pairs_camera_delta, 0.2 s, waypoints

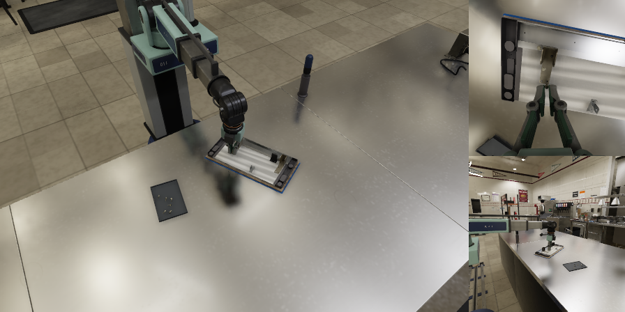R -5 -24 1147, -1 59 81, 95 26 -18, 6. Base. Camera 1647, -1 -67 -74

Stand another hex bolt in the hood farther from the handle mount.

position x=+0 y=+4 z=+6 grip=+1 | base forward=+0 left=-1 turn_left=+0.0
